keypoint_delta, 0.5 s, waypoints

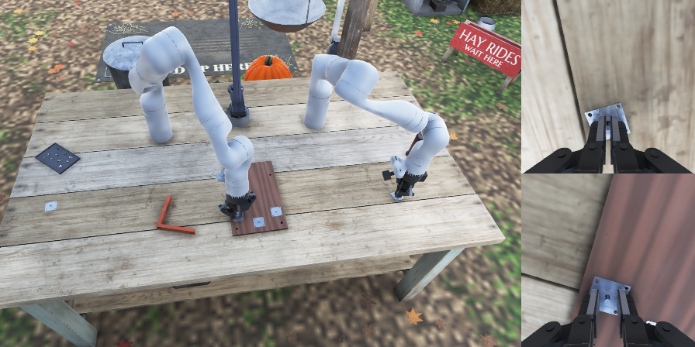R -42 1049 667, 1 100 0, 88 -1 47, 18. L 551 1056 775, 0 100 1, -3 -1 100, 4. Camera 1844, 3 78 63, 100 -3 0

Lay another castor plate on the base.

R470463501494500499504500500 L472462507499500495500500504
